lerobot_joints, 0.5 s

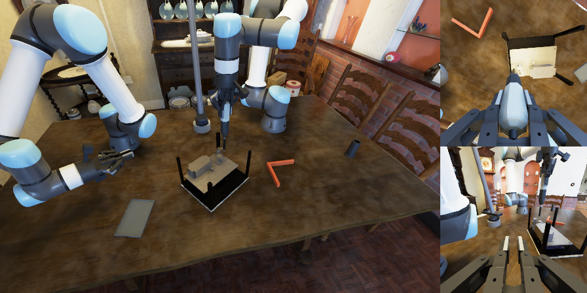R joints -32 17 115 48 62 2, 371 -323 947, -50 86 -8, 87 50 0, 13. L joints 35 -8 103 95 90 -115, 335 60 1069, -1 0 -100, 50 -87 0, 32. Camera 957 -88 1446, -74 15 -66, 20 98 0
{"right_j1.pos": -32.1, "right_j2.pos": 17.4, "right_j3.pos": 115.2, "right_j4.pos": 47.9, "right_j5.pos": 62.3, "right_j6.pos": 2.5, "right_grip.pos": 15, "left_j1.pos": 35.4, "left_j2.pos": -7.6, "left_j3.pos": 102.7, "left_j4.pos": 94.9, "left_j5.pos": 89.9, "left_j6.pos": -114.7, "left_grip.pos": 38}

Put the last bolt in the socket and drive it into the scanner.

{"right_j1.pos": -32.1, "right_j2.pos": 17.3, "right_j3.pos": 115.2, "right_j4.pos": 47.9, "right_j5.pos": 62.3, "right_j6.pos": 2.6, "right_grip.pos": 15, "left_j1.pos": 34.8, "left_j2.pos": -7.8, "left_j3.pos": 106.7, "left_j4.pos": 98.6, "left_j5.pos": 90.1, "left_j6.pos": -115.4, "left_grip.pos": 26}
